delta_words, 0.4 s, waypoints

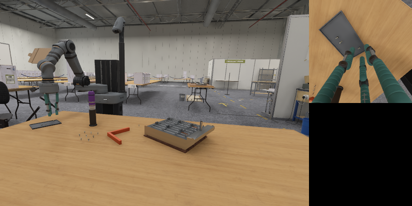R -669 267 939, 1 100 0, -85 1 53, 34. Base. Camera 1086, 0 19 98, 100 -2 0

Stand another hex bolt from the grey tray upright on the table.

R left 2 down 22 away 2 ccw 1 tipleft 1
